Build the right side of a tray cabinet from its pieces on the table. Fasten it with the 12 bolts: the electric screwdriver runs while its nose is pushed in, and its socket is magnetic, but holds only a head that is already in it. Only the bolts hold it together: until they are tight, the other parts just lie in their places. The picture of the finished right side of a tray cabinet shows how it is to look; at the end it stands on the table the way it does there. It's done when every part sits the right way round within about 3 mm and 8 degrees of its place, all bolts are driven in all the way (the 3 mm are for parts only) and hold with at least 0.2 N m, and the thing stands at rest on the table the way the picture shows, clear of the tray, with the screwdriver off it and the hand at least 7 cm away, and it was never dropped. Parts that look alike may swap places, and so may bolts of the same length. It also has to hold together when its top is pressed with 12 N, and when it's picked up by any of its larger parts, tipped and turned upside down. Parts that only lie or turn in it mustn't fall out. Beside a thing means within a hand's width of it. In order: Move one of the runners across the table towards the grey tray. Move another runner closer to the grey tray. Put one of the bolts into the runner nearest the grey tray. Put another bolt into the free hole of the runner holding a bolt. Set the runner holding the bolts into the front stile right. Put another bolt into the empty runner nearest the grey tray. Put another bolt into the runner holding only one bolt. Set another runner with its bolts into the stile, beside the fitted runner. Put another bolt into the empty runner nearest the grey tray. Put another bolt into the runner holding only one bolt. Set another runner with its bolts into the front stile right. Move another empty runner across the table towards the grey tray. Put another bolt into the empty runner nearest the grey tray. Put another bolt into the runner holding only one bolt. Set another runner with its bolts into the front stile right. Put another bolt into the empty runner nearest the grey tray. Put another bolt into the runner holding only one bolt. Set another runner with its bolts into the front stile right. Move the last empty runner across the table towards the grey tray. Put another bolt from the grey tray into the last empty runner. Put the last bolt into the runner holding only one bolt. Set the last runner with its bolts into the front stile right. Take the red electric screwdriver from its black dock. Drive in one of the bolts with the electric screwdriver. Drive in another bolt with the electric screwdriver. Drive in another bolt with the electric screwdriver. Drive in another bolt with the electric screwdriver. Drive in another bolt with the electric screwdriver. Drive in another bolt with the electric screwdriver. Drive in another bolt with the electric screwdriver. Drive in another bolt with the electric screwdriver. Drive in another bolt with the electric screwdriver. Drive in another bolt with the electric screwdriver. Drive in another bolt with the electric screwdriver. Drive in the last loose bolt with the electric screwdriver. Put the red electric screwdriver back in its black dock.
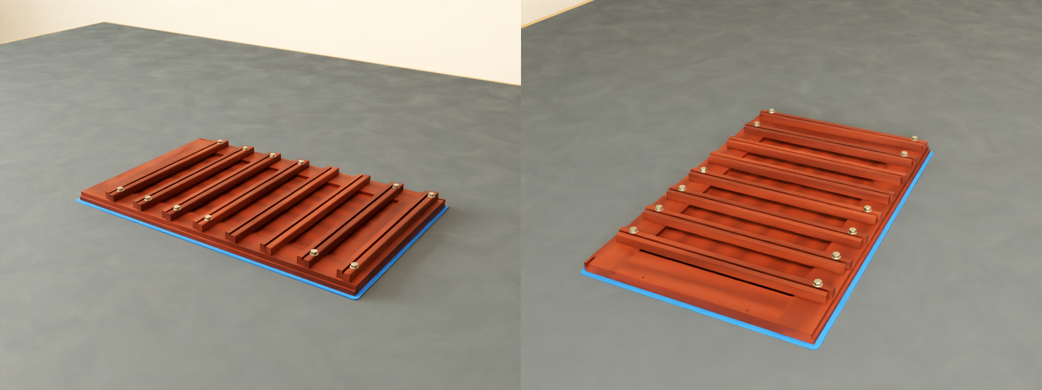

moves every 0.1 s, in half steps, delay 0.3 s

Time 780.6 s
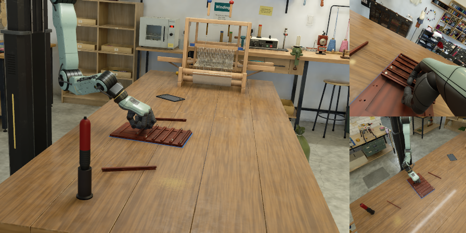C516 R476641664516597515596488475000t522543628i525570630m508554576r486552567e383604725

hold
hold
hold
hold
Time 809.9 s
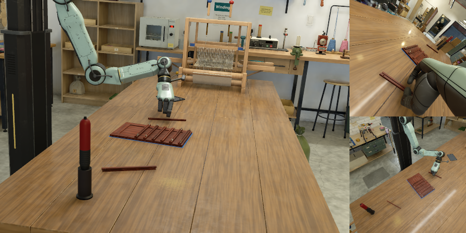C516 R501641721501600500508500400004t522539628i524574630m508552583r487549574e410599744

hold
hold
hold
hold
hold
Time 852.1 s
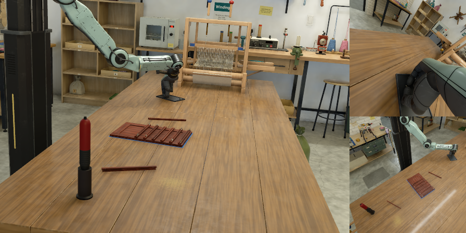C516 R496645838499600498477501597000t522542628i524570630m508552590r487548580e431581771

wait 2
Rt500502500i500498500m500500499r500500499
Rt501505499i501496499m500500496r500500497
Rt501506498i501495498r500500496
Rt500504499i500497499m500500496
Rt500503498i500497499m500500496r500500497
Rt500503499m500500496r500500497
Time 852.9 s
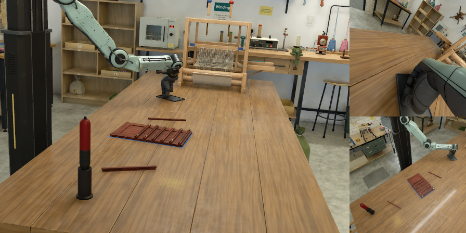C516 R496645838500600498477502597000t522544628i525569630m508552588r487548579e431581771

R500500500i500498500m500500496r500500497
Ri500498500m500500496r500500497
Ri500497500m500500496r500501497
Rt500503499m500500496r500501497
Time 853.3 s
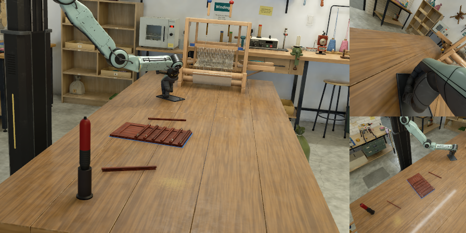C516 R496646838500600498477502597000t523548626i525565628m508552583r487549574e431581771

Rm500501497r500501497
Rt500504499i500497499r500501498
Rm500502499
Rr499502499
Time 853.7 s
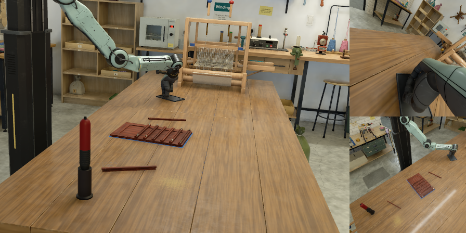C516 R496645838500600498477502597000t523548627i525564629m508552577r487549570e431581771

R500500500i501496498
R500498500
hold
R500496500
R500492500
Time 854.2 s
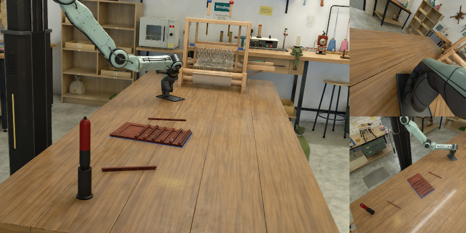C516 R496645838500600498477502597000t523549627i525565629m508554576r486552568e431581771

hold
hold
R500498500t501504498
hold
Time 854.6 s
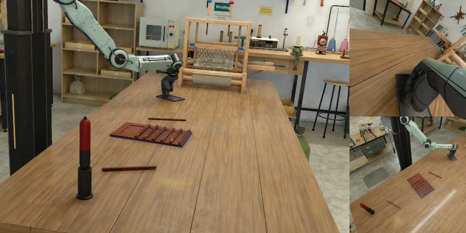C516 R496644838500600498477502597000t523549627i525564629m508554576r486552568e431581771

hold
hold
hold
hold
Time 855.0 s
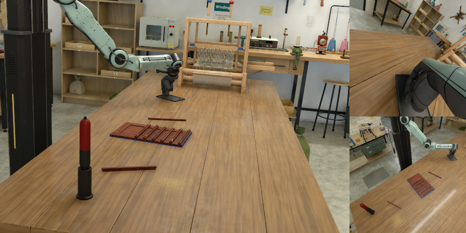C516 R496644838500600498477502597000t523549627i525564629m508554576r486552568e431581771

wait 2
R500496497
R500486492500502500500
R499482473500506503500
R498484446501512504500
R499484424501516504500
R498484411500518506500
R497486407498520507500
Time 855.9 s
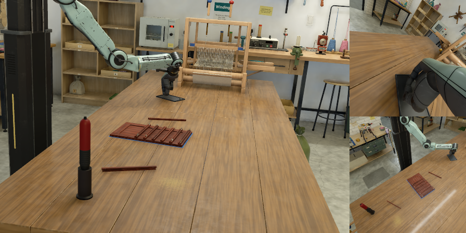C516 R496641835499600498479502598000t523549627i525564629m508554576r486552568e430583769

R494490404498520507500
R494492404498520507500
R492496402498520507500
R490498402500520506500
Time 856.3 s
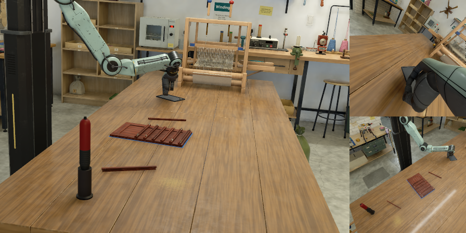C516 R495638817496600499493501600000t523549627i525564629m508554576r486552568e424590759

R487500405500520506500
R485502406498520507500
R485502403498518507500
R484502402500520506500
